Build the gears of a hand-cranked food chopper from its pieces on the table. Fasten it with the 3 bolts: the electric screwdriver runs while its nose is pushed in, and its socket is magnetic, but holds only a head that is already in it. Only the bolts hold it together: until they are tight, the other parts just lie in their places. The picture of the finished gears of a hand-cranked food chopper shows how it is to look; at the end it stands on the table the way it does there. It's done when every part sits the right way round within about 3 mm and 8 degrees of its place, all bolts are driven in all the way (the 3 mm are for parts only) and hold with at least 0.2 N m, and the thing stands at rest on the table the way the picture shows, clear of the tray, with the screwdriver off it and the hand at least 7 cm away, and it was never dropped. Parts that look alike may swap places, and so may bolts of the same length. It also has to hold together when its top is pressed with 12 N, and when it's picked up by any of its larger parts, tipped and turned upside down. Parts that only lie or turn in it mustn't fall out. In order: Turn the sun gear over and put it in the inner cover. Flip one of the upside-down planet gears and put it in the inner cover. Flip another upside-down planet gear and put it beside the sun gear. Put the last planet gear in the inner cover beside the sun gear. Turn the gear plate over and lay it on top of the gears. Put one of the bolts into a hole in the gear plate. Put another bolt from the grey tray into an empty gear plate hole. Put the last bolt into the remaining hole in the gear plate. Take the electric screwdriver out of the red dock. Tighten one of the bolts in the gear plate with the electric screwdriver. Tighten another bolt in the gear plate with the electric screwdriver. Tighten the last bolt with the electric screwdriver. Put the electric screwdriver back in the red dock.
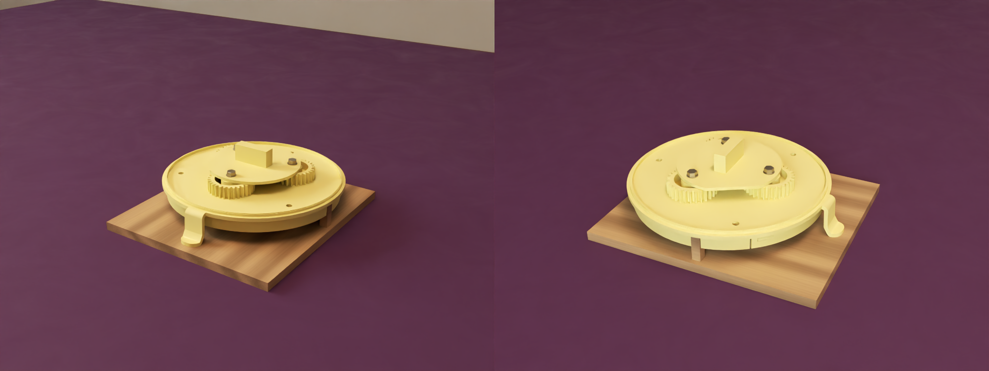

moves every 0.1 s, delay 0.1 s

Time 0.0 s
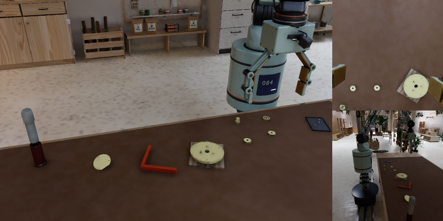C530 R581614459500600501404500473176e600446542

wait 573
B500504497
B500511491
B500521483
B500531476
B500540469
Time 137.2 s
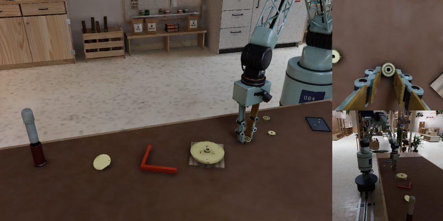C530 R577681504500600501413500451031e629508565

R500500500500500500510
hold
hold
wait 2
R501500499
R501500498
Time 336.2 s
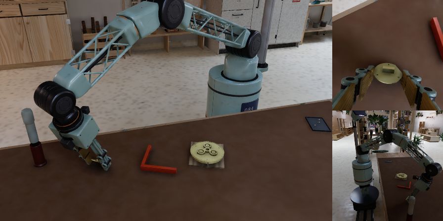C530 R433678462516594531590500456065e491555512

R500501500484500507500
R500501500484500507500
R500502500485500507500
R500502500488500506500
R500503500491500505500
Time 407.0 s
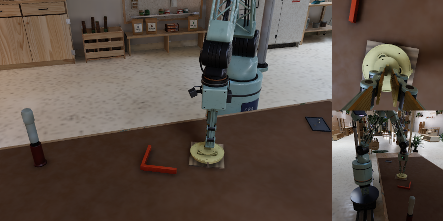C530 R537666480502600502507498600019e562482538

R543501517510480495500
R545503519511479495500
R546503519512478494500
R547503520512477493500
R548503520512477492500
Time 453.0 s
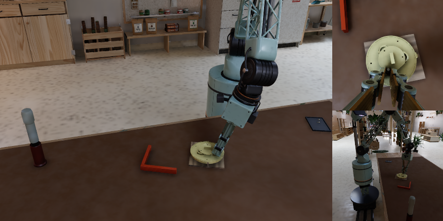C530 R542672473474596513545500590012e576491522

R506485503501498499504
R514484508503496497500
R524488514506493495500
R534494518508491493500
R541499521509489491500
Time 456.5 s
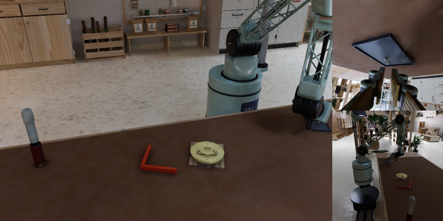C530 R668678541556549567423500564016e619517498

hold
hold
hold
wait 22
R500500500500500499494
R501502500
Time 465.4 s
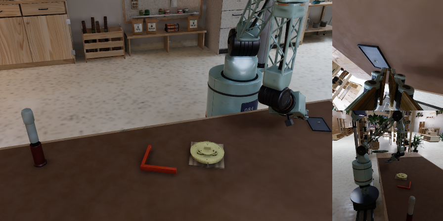C530 R638673528564557551424542549006e586507504

R452497479480490494500
R452496480479490495500
R453497479479489496500
R453498479479488496500
R453499479479487497500
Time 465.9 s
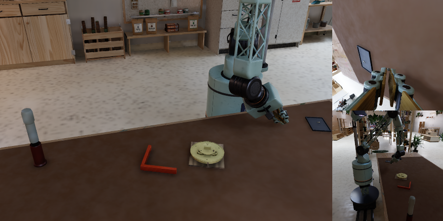C530 R613671517564566539425564515006e566499514

R451498480479487498500
R451498479479486500500
R451498478479485501500
R453498478479484501500
R454498478480483502500
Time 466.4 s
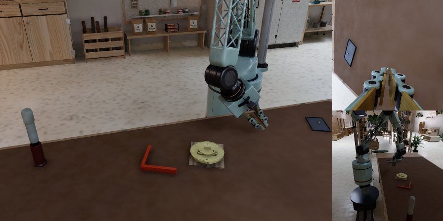C530 R588669505559577526429564471006e554494525

R454497478481483503500
R454497476481482504500
R453497476481481504500
R453498477482481505500
R453497478482481505500
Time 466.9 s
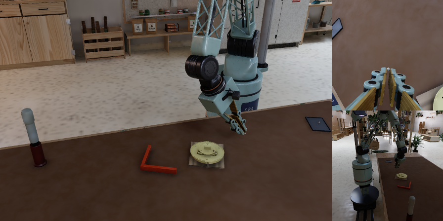C530 R564667494549586516444545430006e547491532

R454496477483480506500
R454496476484479507500
R454496475484479507500
R453497475485479508500
R454497475486479508500
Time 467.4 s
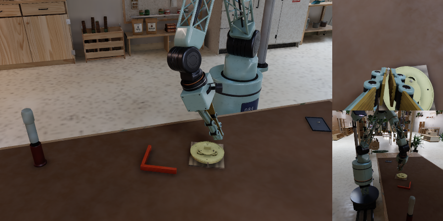C530 R539665482537593505473516405006e542490536

R460500478488481508500
R467503483491484507500
R479508489494490505500
R489512494496495503500
R496512497
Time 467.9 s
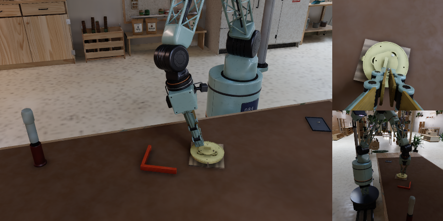C530 R525667475529596500497501400006e537493535

R499510498499500502500
hold
R500502500
hold
R500501500
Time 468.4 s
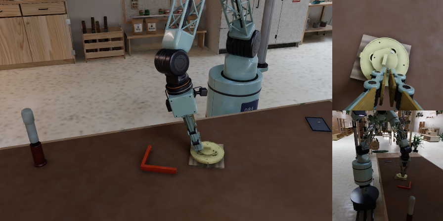C530 R525670475528596500497501400006e537494534

hold
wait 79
R499500500501500499500
hold
hold
R499500500501500500500
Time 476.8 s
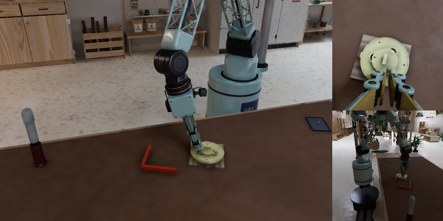C530 R524670475528596500497502400006e536494534

hold
hold
hold
hold
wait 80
R500502500
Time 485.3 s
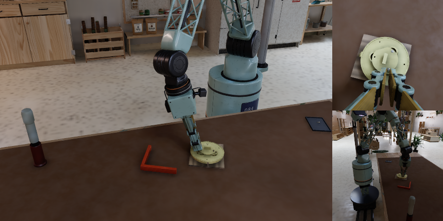C530 R524670475528596501497502400006e536494533

R500504500
R500504500
hold
R500501500
R500502500
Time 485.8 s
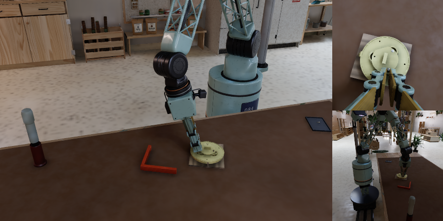C530 R524671475528596501497502400006e536495533

hold
R500502500
hold
hold
R500501500
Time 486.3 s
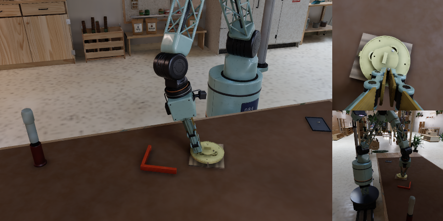C530 R524672475528596501497502400006e535496532

hold
hold
hold
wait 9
R500500500500500500506
hold
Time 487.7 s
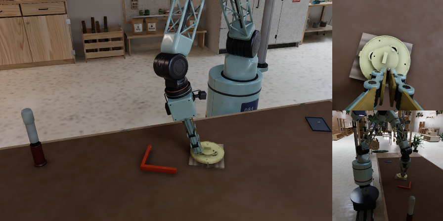C530 R524673475528596501497502400007e535496532

hold
hold
hold
hold
hold
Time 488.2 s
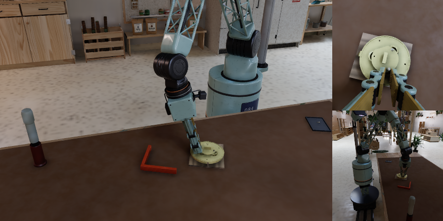C530 R524673475528596501497502400012e535496532

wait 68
R500499500
R500498501
R501492501
R503487501501500499504
R510483504503502499500
R518483508506504499500
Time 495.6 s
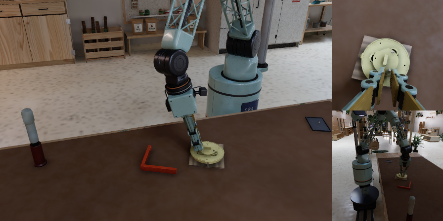C530 R526668476529596502495504400017e538493534

R530484513509506499500
R538488517512508499500
R545491520514508500500
R548493522514508500500
R549495521515508500500
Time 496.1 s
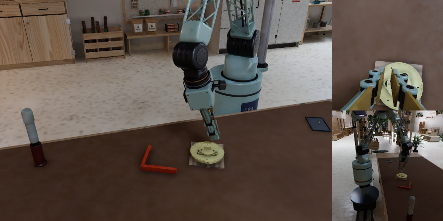C530 R546661484530594517481523404016e550488535

R548496521516507501500
R549495519516506502500
R549496518516506504500
R549497518516505505500
R549498519516504506500
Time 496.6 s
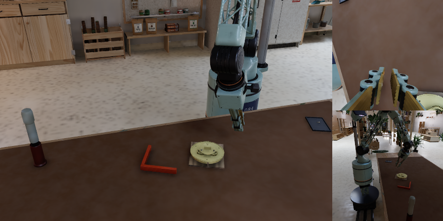C530 R571660494525589538467545417016e567487529

R548499520515503507500
R547501520514502508500
R548502519514501510500
R549501518513501511500
R548501516512500512500
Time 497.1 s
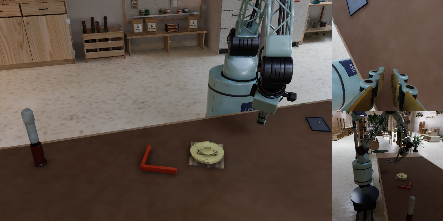C530 R596660504511581557455555430016e589491521

R547502516511499513500
R548504516510498514500
R547505517508497514500
R545506517506497515500
R545506517505497515500
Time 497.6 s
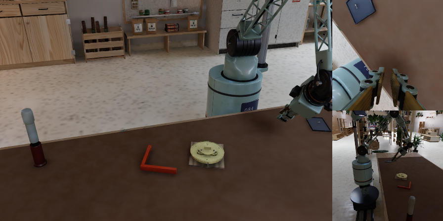C530 R621662513486571569443551436016e618499514

R544506518503496515500
R543507519502495515500
R542507520501495515500
R542508518499495515500
R542509518498495515500
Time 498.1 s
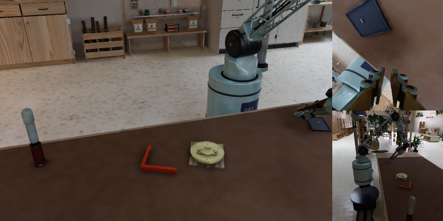C530 R643666523459561567436533430016e651508517

R542510517497495515500
R543511516495495516500
R542512518494494515500
R539513518494494513500
R529515515495496510500
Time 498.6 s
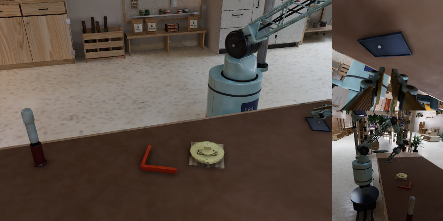C530 R665672532435552555439508421016e683522526

R519515510496498507500
R509514504498499503500
R503511502
R499507500
R499503499
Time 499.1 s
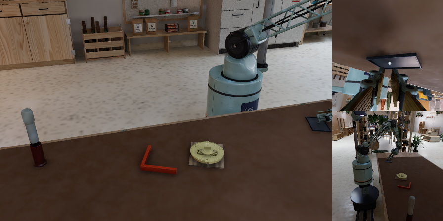C530 R671678535429548551441500419016e692529528

R500501499
hold
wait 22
R500500500500500500494
R500501500
R500503500
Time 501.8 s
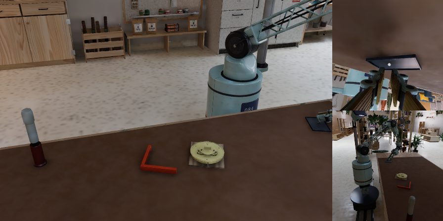C530 R671678534430549552441501419016e692529528

R500506500500500500504
R500508500
R500507500
R500504500
R500502500
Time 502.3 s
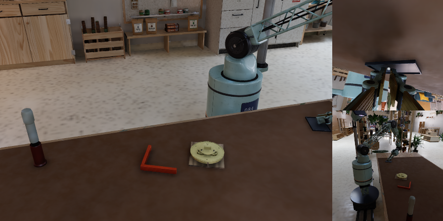C530 R671681535430549552441501419010e693531527

R500501500499500500495
R500501500499500500495
hold
R500501500500500499500
hold
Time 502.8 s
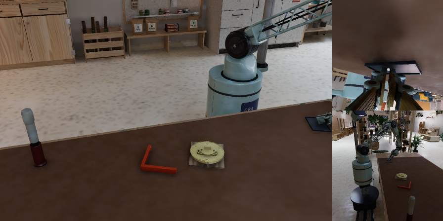C530 R671681534430549551441500419006e693531527

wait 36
R500500500
R499497499
R496492498500501499500
R491487497501503497500
R482485493502508493500
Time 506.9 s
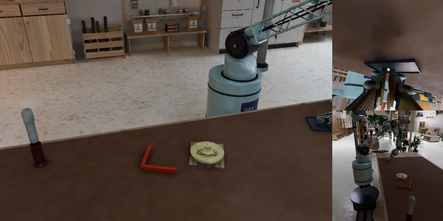C530 R669679534431550552440501420006e689528527

R473486489503512489500
R467490486503514487500
R466495486502515486500
R465497486501515486500
R464497486500514487500
